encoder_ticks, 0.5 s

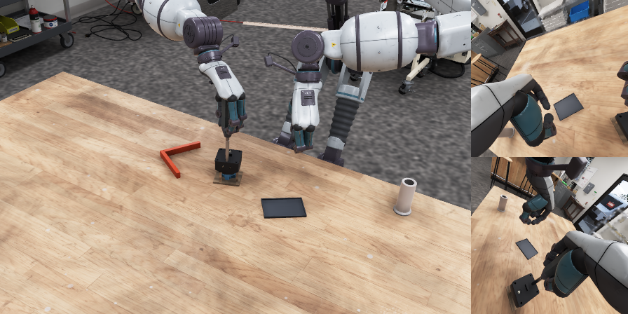R joints 98 40 -86 107 71 -49 8, 696 14 954, 6 3 -100, 50 87 5, 24, tips 15 34 152, 34 77 154, 8 79 154. L joints 109 51 -100 118 57 -87 108, 656 201 935, -15 -12 -98, -78 -60 19, 1, tips 24 -42 133, 27 -74 135, 9 -54 93. Torso joints 481. Base. Camera 1772 676 1699, -71 -42 -56, -52 85 3
3168,2506,1069,3264,2851,1495,2145,24,15,34,152,34,77,154,8,79,154,3287,2628,913,3386,2691,1056,3275,1,24,-42,133,27,-74,135,9,-54,93,481,0,0,2048

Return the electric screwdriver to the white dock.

3085,2585,1091,3391,2579,1594,2262,9,23,66,142,32,62,148,8,63,148,3287,2629,913,3386,2691,1056,3275,1,24,-42,134,27,-74,135,9,-54,93,481,0,0,2048
